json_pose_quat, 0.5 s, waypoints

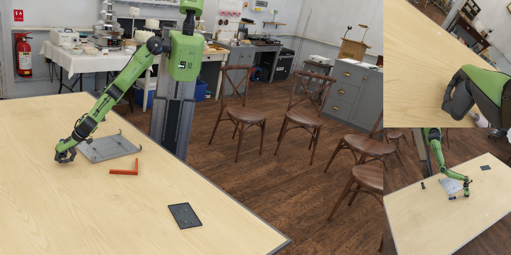R 446 -563 771, -10 1 -99, 21 -98 -3, 0, tips 18 40 106, 20 52 107, 6 44 65, -10 42 57. Base. Camera 1901 -328 1657, -89 21 -40, 16 98 15
{"arm": {"position": [0.446, -0.563, 0.771], "rotation": [0.008, -0.993, -0.108, 0.052], "gripper": 0.000, "thumb": [0.018, 0.040, 0.106], "index": [0.020, 0.052, 0.107], "middle": [0.006, 0.044, 0.065], "ring": [-0.010, 0.042, 0.057]}, "base": [0.000, 0.000, 0.000]}

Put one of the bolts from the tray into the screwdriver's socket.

{"arm": {"position": [0.437, -0.565, 0.772], "rotation": [0.000, -0.993, -0.107, 0.053], "thumb": [0.019, 0.042, 0.105], "index": [0.020, 0.048, 0.105], "middle": [0.006, 0.045, 0.064], "ring": [-0.010, 0.042, 0.058]}}
